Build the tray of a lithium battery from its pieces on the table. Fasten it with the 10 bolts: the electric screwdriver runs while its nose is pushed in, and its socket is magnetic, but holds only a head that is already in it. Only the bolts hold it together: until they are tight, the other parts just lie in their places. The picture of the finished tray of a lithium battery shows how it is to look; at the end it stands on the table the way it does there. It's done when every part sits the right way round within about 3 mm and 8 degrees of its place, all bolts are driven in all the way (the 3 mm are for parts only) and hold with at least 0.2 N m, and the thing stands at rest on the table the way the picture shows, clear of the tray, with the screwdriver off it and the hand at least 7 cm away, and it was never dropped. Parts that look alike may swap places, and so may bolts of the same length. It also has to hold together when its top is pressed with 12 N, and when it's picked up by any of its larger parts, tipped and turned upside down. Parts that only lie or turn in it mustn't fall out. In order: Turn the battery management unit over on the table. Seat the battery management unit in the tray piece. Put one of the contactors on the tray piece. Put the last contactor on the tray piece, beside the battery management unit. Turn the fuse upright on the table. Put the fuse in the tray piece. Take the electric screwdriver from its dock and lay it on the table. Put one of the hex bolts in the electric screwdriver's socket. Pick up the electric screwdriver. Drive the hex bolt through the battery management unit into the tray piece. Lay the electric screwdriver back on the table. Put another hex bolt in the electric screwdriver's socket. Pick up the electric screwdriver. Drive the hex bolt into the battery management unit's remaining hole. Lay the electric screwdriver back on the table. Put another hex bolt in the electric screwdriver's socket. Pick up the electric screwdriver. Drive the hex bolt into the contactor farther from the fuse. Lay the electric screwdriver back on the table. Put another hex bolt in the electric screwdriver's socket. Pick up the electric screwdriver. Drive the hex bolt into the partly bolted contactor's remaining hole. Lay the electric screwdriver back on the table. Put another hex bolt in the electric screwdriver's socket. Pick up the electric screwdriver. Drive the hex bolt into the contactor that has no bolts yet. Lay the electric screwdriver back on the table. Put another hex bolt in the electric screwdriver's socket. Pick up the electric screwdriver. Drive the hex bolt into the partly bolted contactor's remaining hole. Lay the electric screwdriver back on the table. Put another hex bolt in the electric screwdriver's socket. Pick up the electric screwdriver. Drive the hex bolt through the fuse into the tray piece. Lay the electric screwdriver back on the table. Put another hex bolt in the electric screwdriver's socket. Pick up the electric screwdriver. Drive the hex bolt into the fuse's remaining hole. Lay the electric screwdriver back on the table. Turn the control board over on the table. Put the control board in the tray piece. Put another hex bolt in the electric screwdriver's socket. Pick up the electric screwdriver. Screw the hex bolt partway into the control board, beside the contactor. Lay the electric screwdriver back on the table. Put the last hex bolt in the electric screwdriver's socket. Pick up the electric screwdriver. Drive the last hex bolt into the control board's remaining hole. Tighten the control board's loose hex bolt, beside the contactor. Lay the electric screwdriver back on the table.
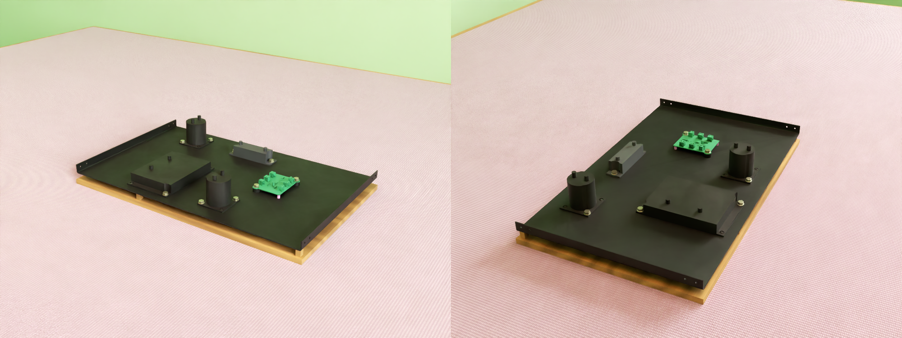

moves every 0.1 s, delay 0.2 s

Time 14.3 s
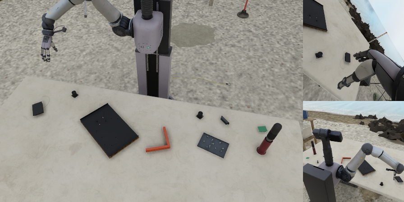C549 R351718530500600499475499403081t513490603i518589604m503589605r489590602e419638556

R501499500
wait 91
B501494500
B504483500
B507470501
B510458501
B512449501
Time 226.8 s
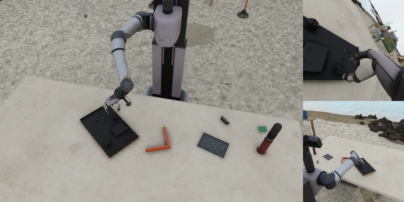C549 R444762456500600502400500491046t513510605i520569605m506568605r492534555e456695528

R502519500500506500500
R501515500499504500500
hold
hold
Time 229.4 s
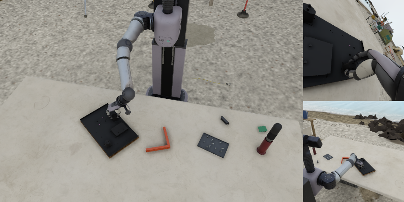C549 R445772455500600501400500502021t513522605i520556605m505556605r492534552e462703526

Rr500500498
Rr500500498
Rr500501498
Rr500501498
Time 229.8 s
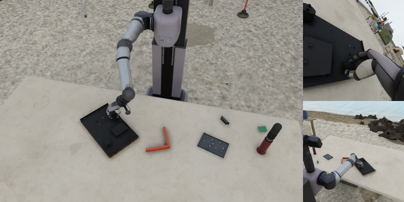C549 R445772455500600501400500502021t513522604i520556605m505556605r492534549e462703526

hold
Rr500501499
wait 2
R501494501i499495499
R501487501
R501478501
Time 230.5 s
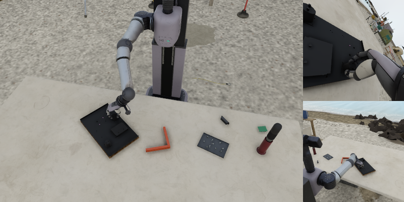C549 R445772455500600501400500502021t513522604i520556605m505556605r492536547e462702526

R501470501
R501463500
R501457500
R501465501
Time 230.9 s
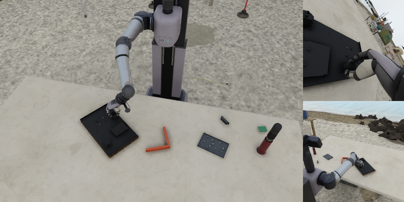C549 R445764455500600501400500502021t513522604i520556605m505556605r492536547e460697527

R501478501
hold
hold
hold
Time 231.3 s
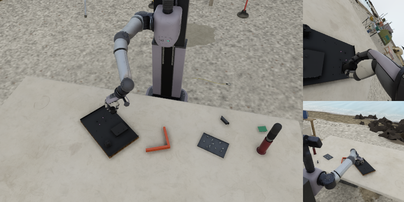C549 R445754455500600501400500502021t513522604i520556605m505556605r492536547e459692527

hold
hold
R501502501500497500500
R499509501500489500500
R497514502500483500500t501510498
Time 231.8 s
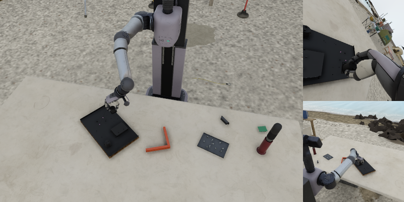C549 R445754455500600501400500501021t513522604i520556605m505556605r492536547e459692528

R497512502500486500500
hold
hold
hold
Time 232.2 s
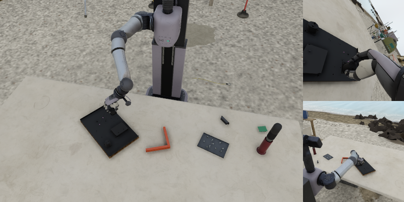C549 R444758456500600501401500486021t513522604i520556605m505556605r492536547e454691530

hold
Rm500495499
hold
hold
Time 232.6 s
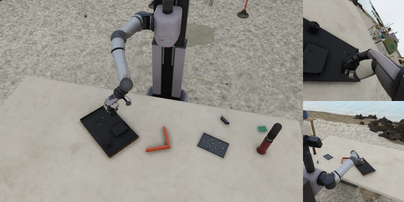C549 R444758456500600501401500486021t513522604i520556605m505556605r492536547e454691530

Rm500495498
hold
hold
hold
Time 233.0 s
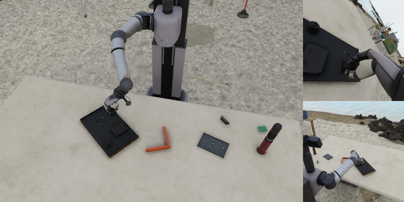C549 R444758456500600501401500486021t513522604i520556605m505556605r492536547e454691530

hold
Rt500510498
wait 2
Ri499495499
hold
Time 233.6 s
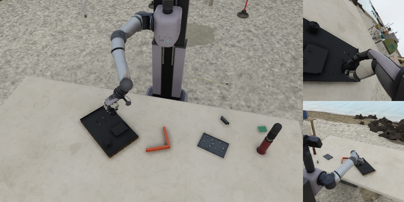C549 R444758456500600501401500486021t512522605i520556605m505556605r492536547e454691530

hold
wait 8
Rt501511497
hold
hold
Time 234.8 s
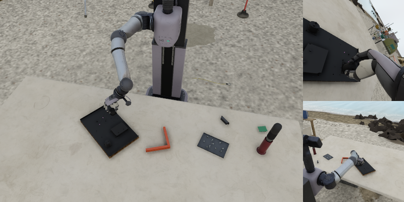C549 R444758456500600501401500486021t512522605i520556605m505556605r492536547e454691530

R501501501
R501510500
R501520500499501499500
R501527500
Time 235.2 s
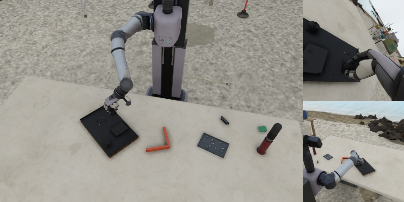C549 R444759456500600501401500486021t512522604i520556605m505556605r492536547e454692529

R500527500499501499500
R500519501499501499500t501510498
Ri499494498
hold
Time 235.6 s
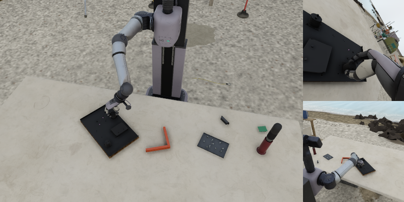C549 R444768455501600500401501487021t512522604i520556605m505556605r492536547e455697528

hold
Ri499495499
hold
hold
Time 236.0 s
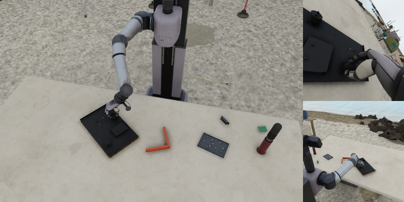C549 R444769455502600500401501487021t512522605i520555605m505555605r492536547e455698528

hold
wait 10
R501502501
R502505501
R502506501
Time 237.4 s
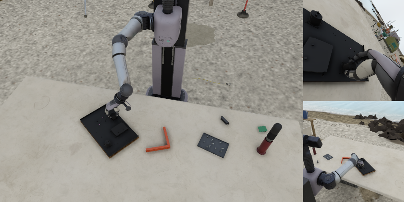C549 R444769455502600500401502487021t513522605i519556605m505555605r492536547e455698528

hold
hold
hold
hold
